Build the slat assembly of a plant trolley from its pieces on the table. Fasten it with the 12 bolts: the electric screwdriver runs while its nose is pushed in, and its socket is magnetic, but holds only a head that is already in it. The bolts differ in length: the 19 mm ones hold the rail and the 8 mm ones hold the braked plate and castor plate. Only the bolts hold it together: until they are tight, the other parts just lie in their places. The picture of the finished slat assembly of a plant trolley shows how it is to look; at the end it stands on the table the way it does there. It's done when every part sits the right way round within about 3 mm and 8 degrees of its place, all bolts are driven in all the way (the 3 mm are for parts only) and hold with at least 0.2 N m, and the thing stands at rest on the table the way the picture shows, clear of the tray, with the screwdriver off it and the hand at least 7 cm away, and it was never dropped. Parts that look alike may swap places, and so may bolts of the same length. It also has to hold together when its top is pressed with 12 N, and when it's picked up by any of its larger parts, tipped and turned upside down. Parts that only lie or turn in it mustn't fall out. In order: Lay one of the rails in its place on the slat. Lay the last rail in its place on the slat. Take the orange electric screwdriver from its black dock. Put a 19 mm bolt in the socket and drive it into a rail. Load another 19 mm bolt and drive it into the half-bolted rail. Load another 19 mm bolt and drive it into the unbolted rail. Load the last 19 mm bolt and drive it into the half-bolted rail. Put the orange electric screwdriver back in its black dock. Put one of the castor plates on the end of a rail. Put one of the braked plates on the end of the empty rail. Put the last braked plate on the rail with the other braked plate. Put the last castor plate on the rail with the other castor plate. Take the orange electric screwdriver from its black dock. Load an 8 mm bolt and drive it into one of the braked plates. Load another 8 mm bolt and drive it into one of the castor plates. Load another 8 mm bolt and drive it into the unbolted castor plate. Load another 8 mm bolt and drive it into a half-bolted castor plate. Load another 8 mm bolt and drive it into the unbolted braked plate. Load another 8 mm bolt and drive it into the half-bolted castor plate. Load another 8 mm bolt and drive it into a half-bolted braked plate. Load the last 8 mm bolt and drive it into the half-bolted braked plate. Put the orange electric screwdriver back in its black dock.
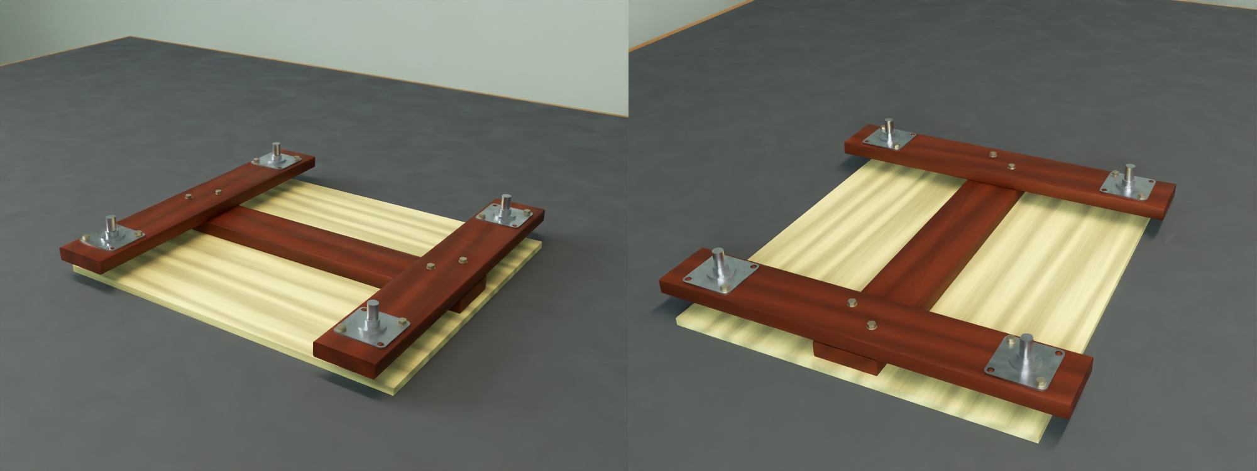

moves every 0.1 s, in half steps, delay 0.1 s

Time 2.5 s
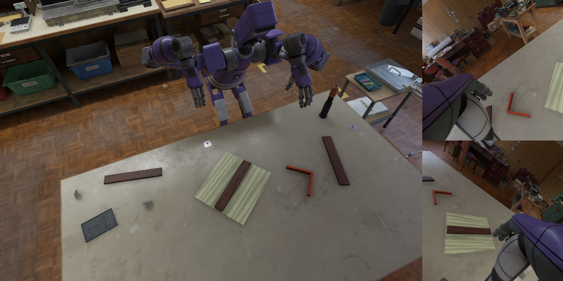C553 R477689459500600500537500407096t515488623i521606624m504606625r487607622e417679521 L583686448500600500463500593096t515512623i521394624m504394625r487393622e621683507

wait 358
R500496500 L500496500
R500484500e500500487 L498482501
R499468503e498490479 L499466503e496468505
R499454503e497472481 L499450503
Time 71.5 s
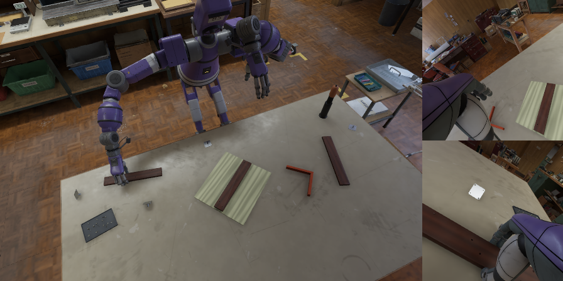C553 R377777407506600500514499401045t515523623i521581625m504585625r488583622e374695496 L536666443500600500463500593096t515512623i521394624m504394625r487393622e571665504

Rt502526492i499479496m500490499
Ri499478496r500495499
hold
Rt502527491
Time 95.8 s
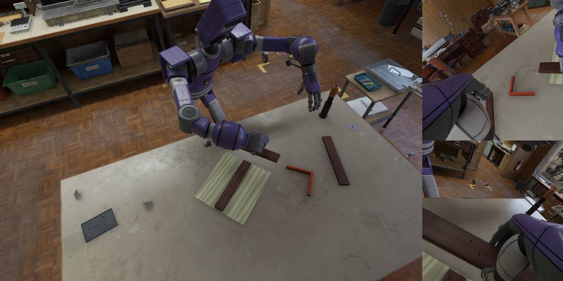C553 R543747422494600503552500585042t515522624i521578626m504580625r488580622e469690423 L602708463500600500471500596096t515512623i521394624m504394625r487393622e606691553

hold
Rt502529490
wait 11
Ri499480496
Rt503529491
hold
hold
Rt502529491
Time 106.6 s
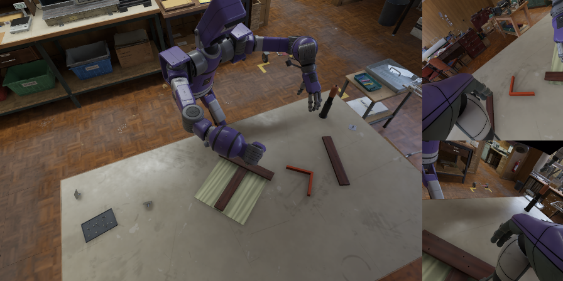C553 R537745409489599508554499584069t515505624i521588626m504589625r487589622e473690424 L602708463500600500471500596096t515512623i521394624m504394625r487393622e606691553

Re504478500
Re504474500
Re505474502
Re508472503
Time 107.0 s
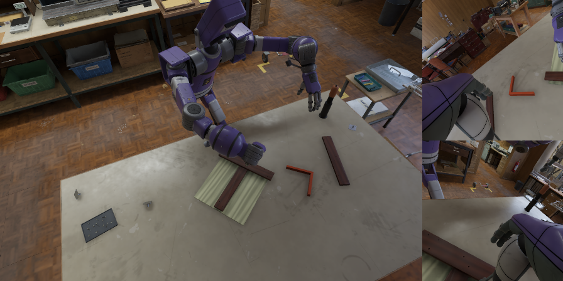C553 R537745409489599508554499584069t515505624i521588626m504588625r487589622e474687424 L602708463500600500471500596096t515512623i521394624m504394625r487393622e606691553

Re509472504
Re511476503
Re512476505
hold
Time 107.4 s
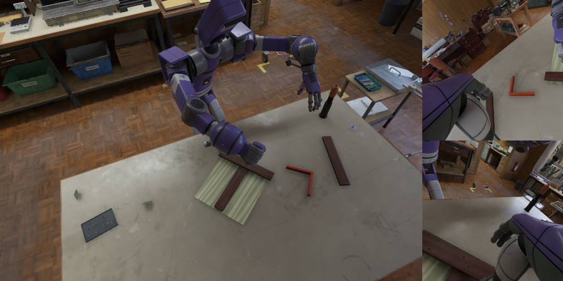C553 R537744409489599508554499584069t515505624i521588626m504588625r487589622e476681425 L602708463500600500471500596096t515512623i521394624m504394625r487393622e606690553

hold
hold
hold
hold
hold
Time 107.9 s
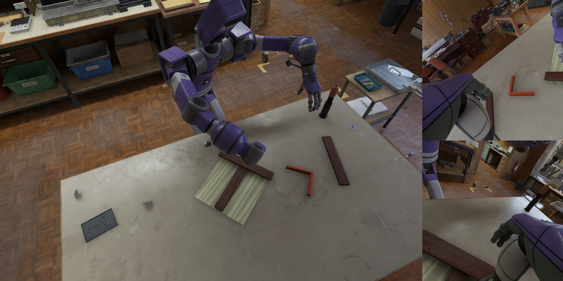C553 R537745409489599508554499584069t515505624i521588626m504588625r487589622e476680425 L602708463500600500471500596096t515512623i521394624m504394625r487393622e606690554

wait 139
R500500500500502500500
R497498499500504500500
R495498498500508500500
R491496496499516498500e462500488
R488496495499524498500
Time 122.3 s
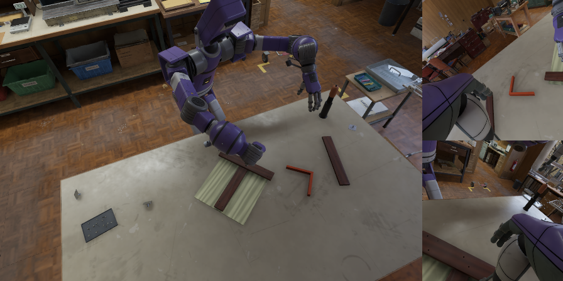C553 R536744409489599509557499582069t515505624i521588626m504588625r487589622e475679425 L602708463500600500471500596096t515512623i521394624m504394625r487393622e606690554

R486496494499530498500e438504485
R486494496496534497500e430508487
R486494494496538497500e426510489 Le500498500
R486494494496540497500
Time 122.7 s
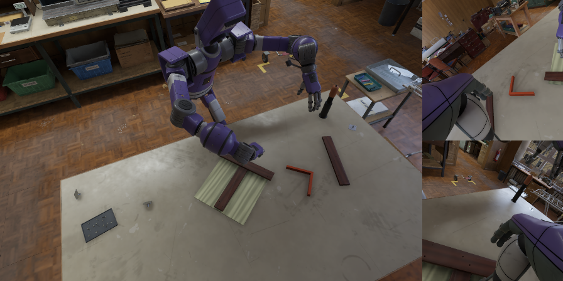C553 R534744408492599509573500569069t515505624i521588626m504588625r487589622e462680422 L602708463500600500471500596096t515512623i521394624m504394625r487393622e606690554

R482500496499538498500
R486488494498538496500
R484494495497538499500
R486494494497538499500
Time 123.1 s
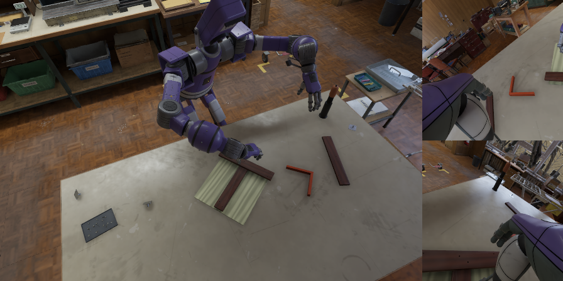C553 R531742407496600509589500545069t515505624i521588626m504588625r487589622e448679421 L602708463500600500471501596096t515512623i521394624m504394625r487393622e606690554

R486494494497538499500
R486494494497536499500e463472508
R486494494496538500500 Le500500500
R486496494496538500500
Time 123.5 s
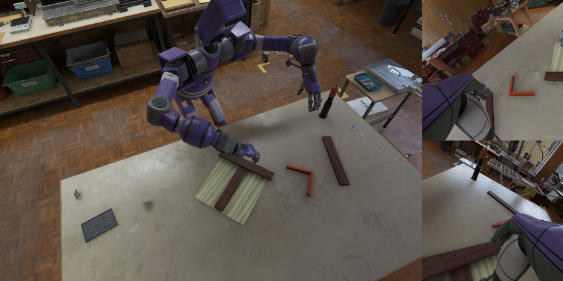C553 R528741406499600507598500518069t515505624i521588626m504588625r487589622e439674422 L602708463500600500471500596096t515512623i521394624m504394625r487393622e606689554

R485500497498538501500
R487488493497538499500e473484509
R486494494496538502500e472496508
R486494494496538502500e473502505
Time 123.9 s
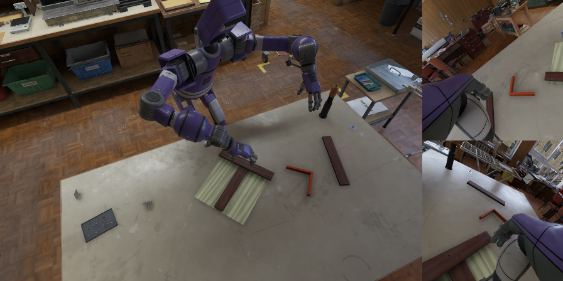C553 R525740404500600505600500493069t515505624i521588626m504588625r487589622e433669424 L602707463500600500471501596096t515512623i521394624m504394625r487393622e606690554

R487492493496536500500e480500504 Le499494503
R486498494498536501500
R486500496498534501500e488504504
R490492494496530500500
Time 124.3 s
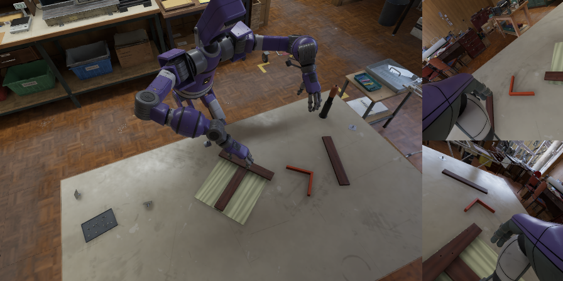C553 R521739403500600502593501463069t515505624i521588626m504588625r487589622e429670425 L602708463500600500471500596096t515512623i521394624m504394625r487393622e606690554

R488498495498522501500
R491496496498516501500
R494498497501512502500
R495498498501508502500
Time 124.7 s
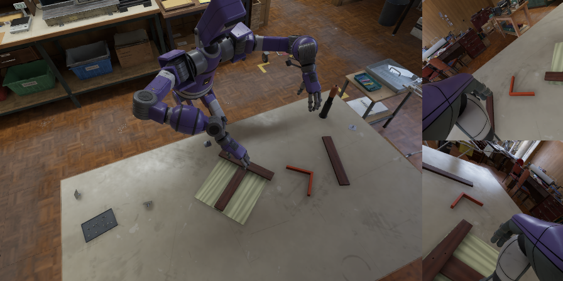C553 R519738402500600499585500447069t515505624i521588626m504588625r487589622e427670426 L602708463500600500471500596096t515512623i521394624m504394625r487393622e606690553

R496498497
hold
hold
hold
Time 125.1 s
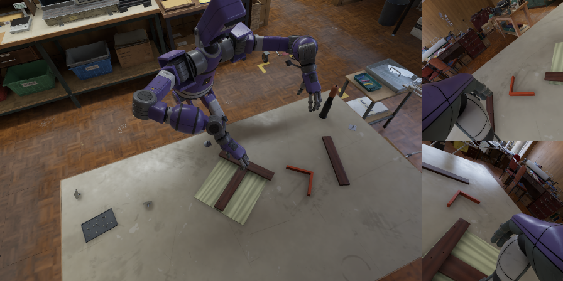C553 R519738401499600500583500444069t515505624i521588626m504588625r487589622e426670426 L602708463500600500471500596096t515512623i521394624m504394625r487393622e606690553

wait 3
B500500499
B500500490
B500499473
B501498455
B501497443
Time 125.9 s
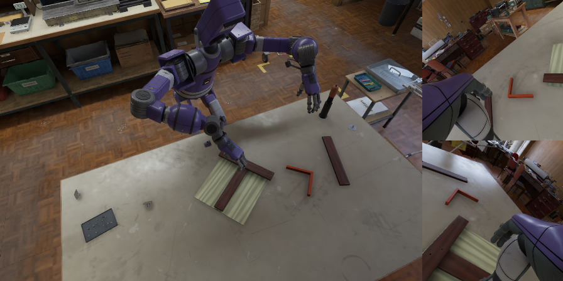C553 R514738400499600500581501442069t515505624i521588626m504588625r487589622e423670428 L600708459500600500474501597096t515512623i521394624m504394625r487393622e606690549

B501497440
B501498443
B501499452
B500499469
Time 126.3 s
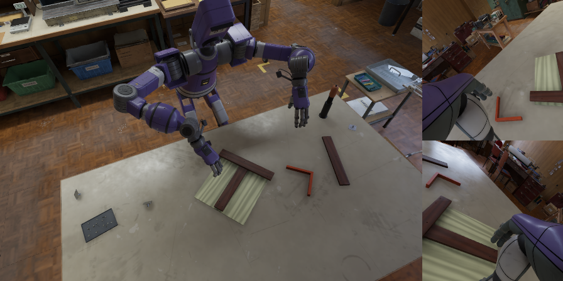C553 R491738395499600500571500430069t515505624i521588626m504588625r487589622e403670438 L584708440500600500489500599096t515512623i521394624m504394625r487393622e605690526

hold
hold
hold
hold
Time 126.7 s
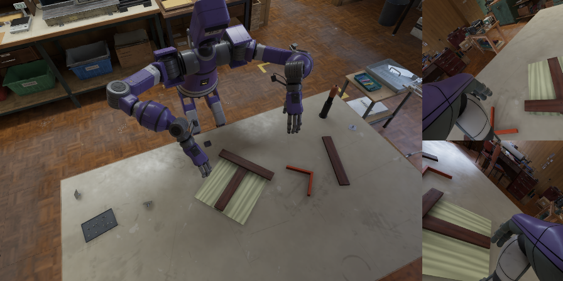C553 R479738394499600500566500425069t515505624i521588626m504588625r487589622e397670442 L576708432500600500497500600096t515512623i521394624m504394625r487393622e603690519

hold
R500500500
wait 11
R500498500
R500490500 L507504501500496500500
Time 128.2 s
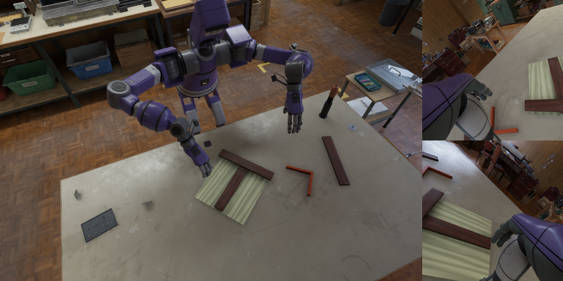C553 R480738394499600500566501425069t515505624i521588626m504588625r487589622e397670442 L576708432500600500497500600096t515512623i521394624m504394625r487393622e603691519

R500478500 L514510501500492500500t500499500i500501500r500501500
R500460500 L529518503500484500500t500494502i500503501m500502500
R499444498 L540526504498478501500t500489503i500506502m500504501r500502500
R498430496 L552534504498470501500t500499500i500501500m500502500r500502500
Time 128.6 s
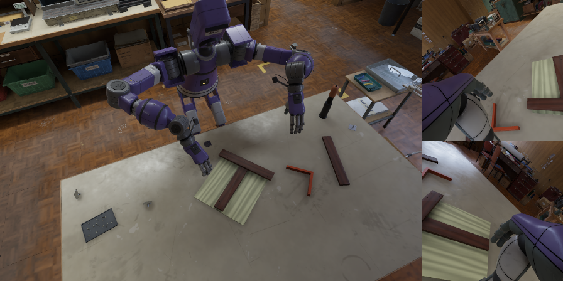C553 R480733394499600500566500425069t515505624i521588626m504588625r487589622e397668443 L580710432500600500490500600096t515510624i521396625m504394625r487394622e604691520

R499420494 L559540505498466501500t500502500i500501500m500502500r500503500
R499422494e497492504 L566544506498462501500
R497434495 L566544506498462501500t500499500i500499499m500502500r500503500
R497452495 L565542504498462501500t500497501i500497499m500501500
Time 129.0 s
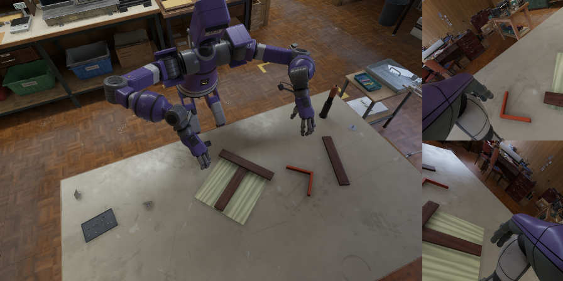C553 R480717393499600500566500425069t515505624i521588626m504588625r487589622e396665444 L592718433499600498467501594093t515508624i521402627m504397625r488397622e605694526

R500462496500498500500 L567542503498462501500t500490502i500499500m500503500r500502500
R501474497 L570542504498464501500t500483503i500504501m500505501
R500484500 L570542504498464501500t500482502i500505501m500505500r500503500
L568542505500462500500t501476500i500511501m500507500r500502500
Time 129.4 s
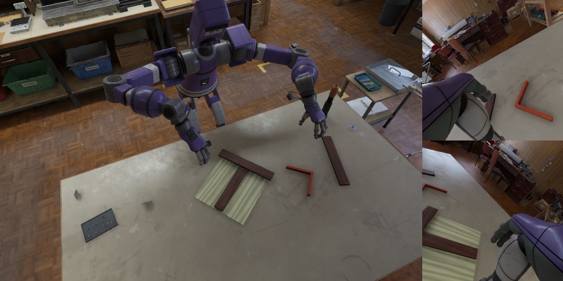C553 R479709393499600500566501425069t515505624i521588626m504588625r487589622e396663445 L606727434498600497442502582082t515499626i521403627m504400626r488399622e605696528

L568542505500460500500t501484499i500508501r500503500
L568542505498462501500t501486498i500508500m500506500
L565544504498464501500t500496497i500507498m500506499r500503500e497508490
L565544504498462501500t499517498i500496497r500510500
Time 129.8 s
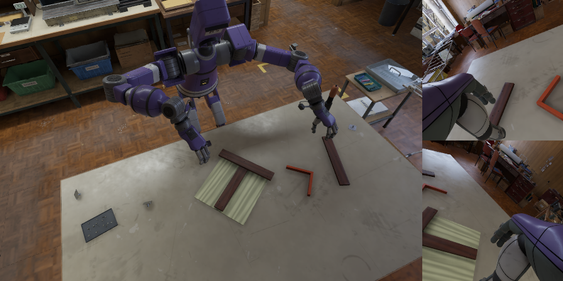C553 R479708393499600500566500425069t515505624i521588626m504588625r487589622e396663445 L621736435498600496422501562050t516476626i521414628m504407626r488402622e604699527

L565542504497462499500t499517499i500498498m500505500r500512500
L564542505499464498500t499519500i500492499m500498501r500503500
L562540506500464500500t500507500i500499500m500500501r500501500
L561540504498462501500t500508500i500494500m500495500r500495500
